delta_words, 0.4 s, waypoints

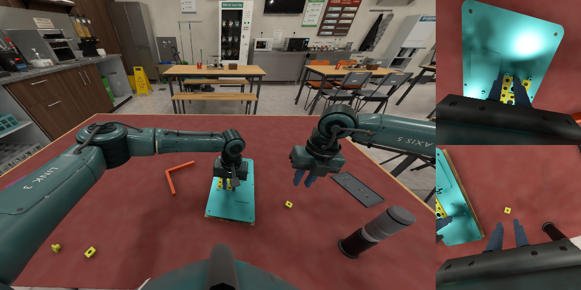R 256 360 280, 0 100 0, 99 0 -17, 23. L 43 459 335, 1 100 0, -98 1 17, 23. Base. Camera 493, 0 61 79, 100 0 0

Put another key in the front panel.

R right 0 tipnear 1 L right 1 up 2 tipaway 0 close 1 B499500500
